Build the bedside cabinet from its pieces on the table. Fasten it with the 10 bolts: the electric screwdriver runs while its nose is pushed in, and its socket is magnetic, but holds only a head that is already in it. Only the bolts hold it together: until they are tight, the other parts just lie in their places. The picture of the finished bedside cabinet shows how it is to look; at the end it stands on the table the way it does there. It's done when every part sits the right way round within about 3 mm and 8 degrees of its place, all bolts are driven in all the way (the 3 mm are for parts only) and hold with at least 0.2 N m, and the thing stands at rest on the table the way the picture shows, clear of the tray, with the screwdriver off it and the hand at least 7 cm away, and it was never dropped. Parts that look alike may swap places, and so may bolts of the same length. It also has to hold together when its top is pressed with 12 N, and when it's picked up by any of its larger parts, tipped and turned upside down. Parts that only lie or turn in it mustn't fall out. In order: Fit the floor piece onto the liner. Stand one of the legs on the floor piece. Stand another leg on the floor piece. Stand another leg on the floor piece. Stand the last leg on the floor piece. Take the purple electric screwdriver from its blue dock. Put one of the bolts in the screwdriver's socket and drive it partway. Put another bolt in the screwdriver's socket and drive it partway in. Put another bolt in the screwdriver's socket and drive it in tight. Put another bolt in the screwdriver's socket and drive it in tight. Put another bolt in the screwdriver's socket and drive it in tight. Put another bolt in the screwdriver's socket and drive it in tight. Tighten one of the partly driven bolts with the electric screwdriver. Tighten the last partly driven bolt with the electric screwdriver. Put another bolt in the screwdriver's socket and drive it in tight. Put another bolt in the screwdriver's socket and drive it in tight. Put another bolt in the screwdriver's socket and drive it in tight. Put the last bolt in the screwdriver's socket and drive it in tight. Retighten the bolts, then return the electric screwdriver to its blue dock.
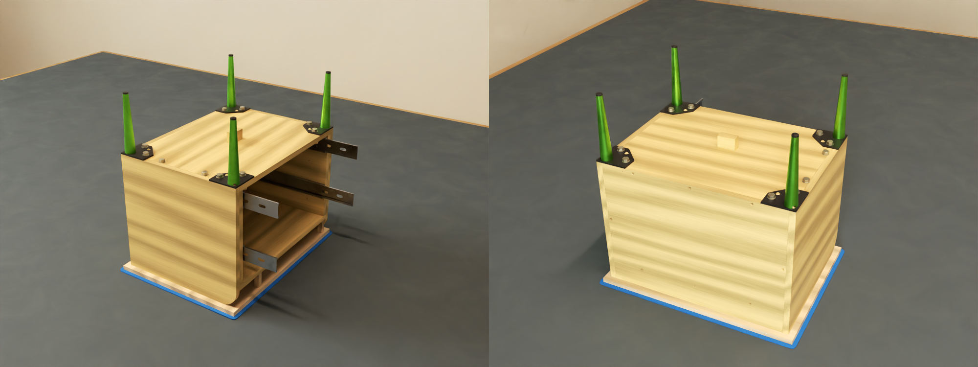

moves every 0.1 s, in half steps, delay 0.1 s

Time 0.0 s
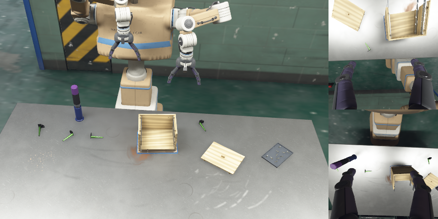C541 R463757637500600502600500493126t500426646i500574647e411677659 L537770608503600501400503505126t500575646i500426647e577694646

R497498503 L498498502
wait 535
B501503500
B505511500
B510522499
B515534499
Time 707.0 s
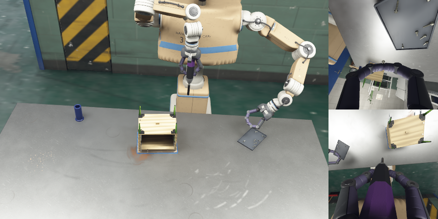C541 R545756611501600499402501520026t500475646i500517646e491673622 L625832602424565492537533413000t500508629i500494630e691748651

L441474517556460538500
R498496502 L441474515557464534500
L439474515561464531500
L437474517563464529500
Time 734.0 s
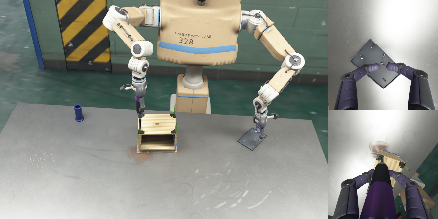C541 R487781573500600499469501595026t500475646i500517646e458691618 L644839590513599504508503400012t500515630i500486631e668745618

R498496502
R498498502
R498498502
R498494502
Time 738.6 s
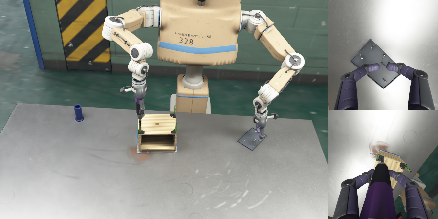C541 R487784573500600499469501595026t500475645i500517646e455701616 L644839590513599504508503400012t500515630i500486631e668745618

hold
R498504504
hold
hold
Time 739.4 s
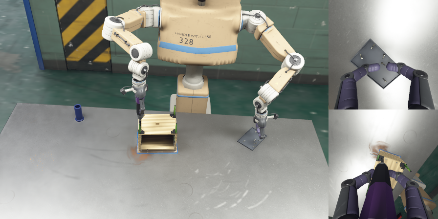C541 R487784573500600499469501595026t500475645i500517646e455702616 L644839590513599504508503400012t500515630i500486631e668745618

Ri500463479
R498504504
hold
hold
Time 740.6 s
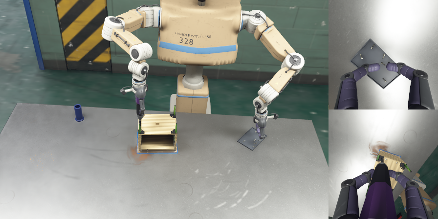C541 R487784573500600499469501595026t500475645i500517646e455702616 L644839590513599504508503400012t500515630i500486631e668745618

Ri500463479
R500504504
hold
hold
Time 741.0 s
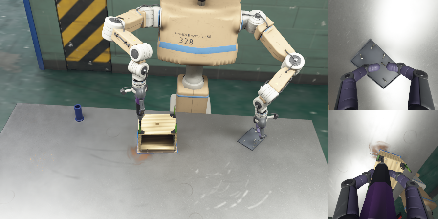C541 R487785573500600499469501595026t500475645i500517646e455702616 L644839590513599504508503400012t500515630i500486631e668745618

R498504504
L500504502500506500500
L500518506500518500500
Ri500463478 L502532508500528500500
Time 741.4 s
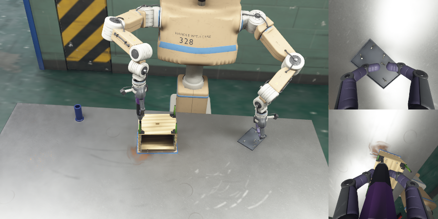C541 R487785573500600499469501595026t500475645i500517646e455702616 L644840590513599504507503400012t500515630i500486631e668745618

R498506504 L504538510500534500500
L504538508498530500500
L502532504498518500500
Ri500463479 L500520502498508500500
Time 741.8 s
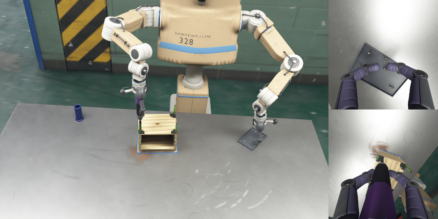C541 R487785573500600499469501595026t500475645i500517646e455702616 L644848590514599501486503401012t500515630i500486631e667748620

L500508502500504500500
L498500502
hold
hold
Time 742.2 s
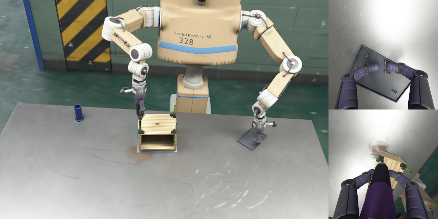C541 R487785573500600499469501595026t500475645i500517646e455702616 L644851590514599501482503402012t500515630i500486631e667749620

R500506502
hold
L500496500
R498504504
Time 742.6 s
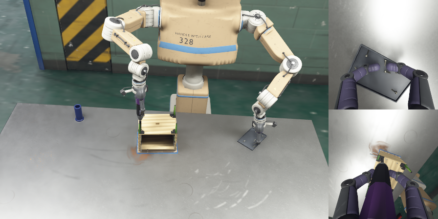C541 R487785573500600499469501595026t500475646i500517646e455702616 L644851590514599500482503402012t500515630i500486631e667749620

L500496500498500500500
L498498502
L500500506
L500500508
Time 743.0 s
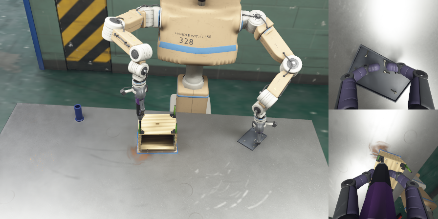C541 R487785573500600499469501595026t500475646i500517646e455702616 L644851590514599500482502402012t500515630i500486631e667749620

L500500506
L500502504
L500502502
L498502502
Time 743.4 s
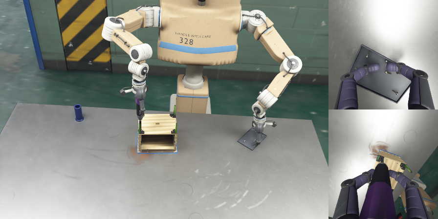C541 R487785573500600499469501595026t500475646i500517646e455702616 L645851591514599500482502402012t500515630i500486631e667750620

L498502502
hold
L498500502
L498498502t500501501
hold
Li500499501
Lt500501501
hold
Le496510506
Lt500501502i500499502
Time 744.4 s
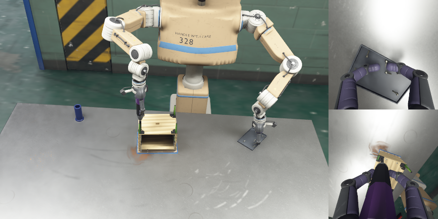C541 R487785573500600499469501595026t500475646i500517646e455702616 L645852591514599500482502402012t500514630i500486630e667750620

hold
Lt500499501i500502501
Lt500495500i500505500
Li500505500
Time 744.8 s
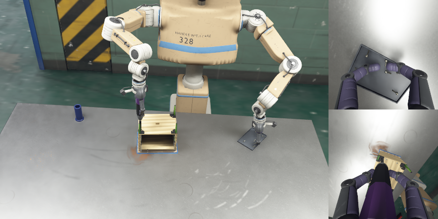C541 R487785573500600499469501595026t500475646i500517646e455702616 L644851591513599500482502402010t500514630i500487631e667751621

Lt500496500i500505500
L500498502t500497500i500505500
Lt500497500i500505500
Lt500497500
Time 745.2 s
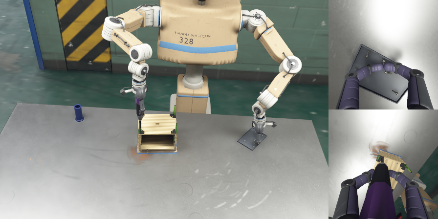C541 R487785573500600499469501595026t500475646i500517646e455702616 L644852591513599500482502402000t500508630i500493630e667751621

Lt500501500i500501500
L500500502t500499498i500504497
Lt500498498i500505497
hold
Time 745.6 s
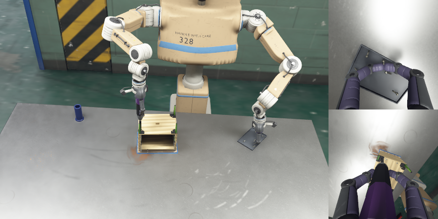C541 R487785573500600499469501595026t500475646i500517646e455702616 L644852591514599500482502402000t500508629i500494630e667751621

hold
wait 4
Re504516494 Le498512506
hold
L500496502
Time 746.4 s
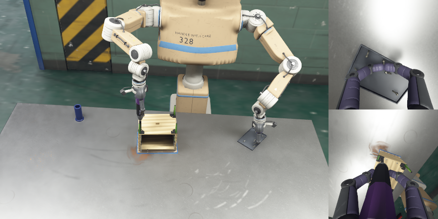C541 R487785573500600499469501595026t500475646i500517646e455703616 L644852591513599500482502402000t500508629i500494630e667752622

R500498504 L500488502
R500490504e508488500 L498478502
R500482502 L498466502
R500474502e510476502 L498460502
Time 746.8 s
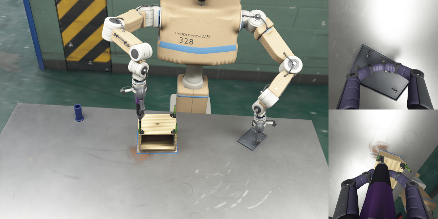C541 R487784573500600499469501595026t500475646i500517646e455702616 L644849591513599500482502402000t500508630i500495630e668752622

R500458502i500463478e512464503 L500458500
R500446504e514454507 L500464500
R500448504e516456507 L500478502
R500456504 L500490502
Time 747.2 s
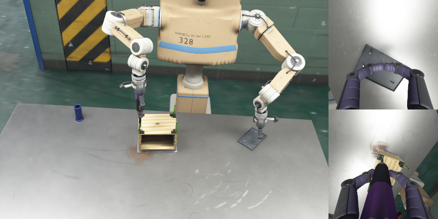C541 R487776573500600499469501595026t500475646i500517646e456696617 L644842590514599499482502402000t500508630i500495630e670748622

R498472502e514478503
hold
hold
hold
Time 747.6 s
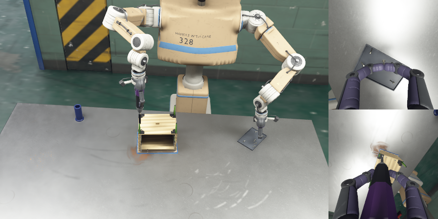C541 R487772573500600499469501595026t500475646i500517646e457691619 L644842590514599500482502402000t500508630i500495630e670748622

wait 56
Ri500462478
hold
hold
hold
hold
hold
hold
hold
hold
hold
hold
hold
hold
hold
hold
hold
hold
hold
hold
hold
hold
hold
hold
hold
hold
hold
hold
hold
hold
hold
R500494504
R502476506500498500500e510484502 L496486504500494510500
R506452508500496500500e518462509 L490476506501486520500
R529438521500492498500e527446517 L486474507499480532500
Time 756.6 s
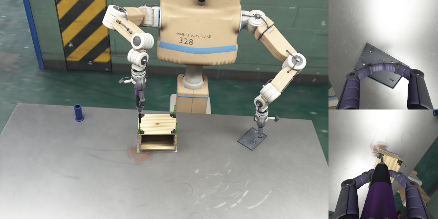C541 R487770573500600499468501595026t500475646i500517646e458690619 L644840591509600500484502401000t500508630i500495630e671747623

R556440538500488500500e535440521 L482482509500476540500
R578454553502488500500 L480484511500472544500
R591470562502490500500e534464509 L478486511502472544500
R591486564502490498500e538470506 L476486509504472544500
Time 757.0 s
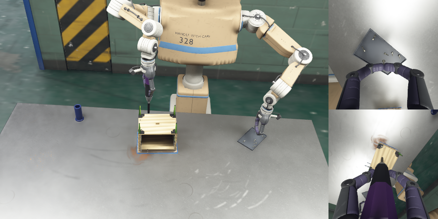C541 R499760581500600500461500592026t500475646i500517646e463678623 L639838593483598500502500400000t500508629i500495630e680745630

R589488562502490498500 L476486509504470546500
R591486562502490498500 L474486511508468546500
R593486562502490498500 L472484511512466546500
R595486562502490498500 L468482509516464545500
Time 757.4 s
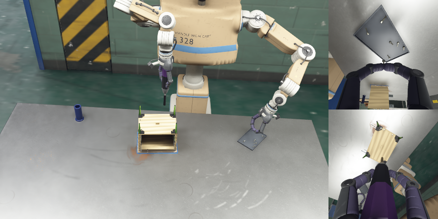C541 R519758593500600500454500589026t500475646i500517646e470674624 L633836595454589497522509403000t500508629i500495630e686745639

R593488560502490498500e560488497 L466482511520464545500
R593486562500490498500 L461482514526462547500
R589486560500490498500 L455480516530460549500
R572488551502492498500 L449476516538458546500
